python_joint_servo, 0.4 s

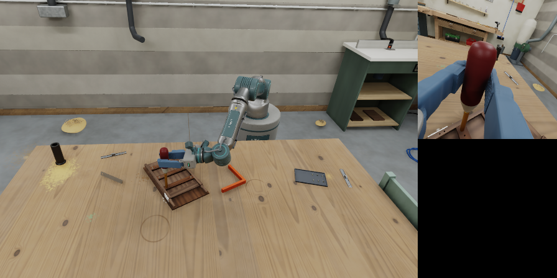R joints 26 63 56 -89 74 -62, 631 -562 943, -21 -96 -16, -98 21 0, 32. Torso joints 55. Base. Camera 1542 -480 1654, -82 10 -56, 10 99 3
arm.servo_j([0.459, 1.094, 0.977, -1.548, 1.285, -1.087])
arm.gripper.move(0.032)
torso.move(0.055)
base.move(0.000, 0.000, 0.000)

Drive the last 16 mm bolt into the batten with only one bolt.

arm.servo_j([0.460, 1.106, 0.964, -1.540, 1.289, -1.088])
arm.gripper.move(0.022)
